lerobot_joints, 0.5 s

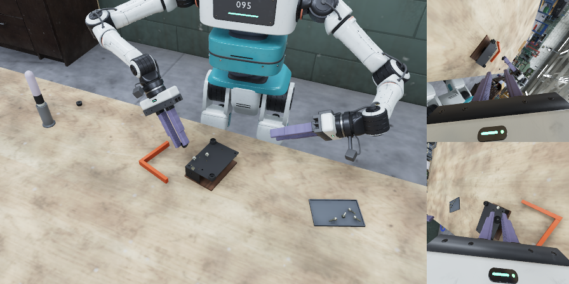R joints 66 54 -78 112 -104 49 63, 497 -101 128, 33 54 -78, -3 -82 -58, 21. L joints 36 54 -30 88 -56 80 54, 470 188 211, 1 -91 -41, 63 -31 71, 36. Torso joints 356. Base. Camera 1271 244 918, -70 -22 -68, -29 96 -1
{"right_j1.pos": 65.8, "right_j2.pos": 54.0, "right_j3.pos": -77.7, "right_j4.pos": 112.0, "right_j5.pos": -103.9, "right_j6.pos": 49.2, "right_j7.pos": 63.5, "right_grip.pos": 17, "left_j1.pos": 36.3, "left_j2.pos": 53.9, "left_j3.pos": -30.3, "left_j4.pos": 87.5, "left_j5.pos": -56.0, "left_j6.pos": 79.8, "left_j7.pos": 54.2, "left_grip.pos": 28, "t1.pos": 356.2, "forward.pos": 0.0, "left.pos": 0.0, "turn_left.pos": 0.0}

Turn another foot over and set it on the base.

{"right_j1.pos": 70.4, "right_j2.pos": 51.7, "right_j3.pos": -85.4, "right_j4.pos": 112.4, "right_j5.pos": -118.8, "right_j6.pos": 51.1, "right_j7.pos": 36.8, "right_grip.pos": 0, "left_j1.pos": 36.3, "left_j2.pos": 53.8, "left_j3.pos": -30.4, "left_j4.pos": 87.4, "left_j5.pos": -56.0, "left_j6.pos": 79.9, "left_j7.pos": 54.1, "left_grip.pos": 28, "t1.pos": 356.8, "forward.pos": 0.0, "left.pos": 0.0, "turn_left.pos": 0.0}
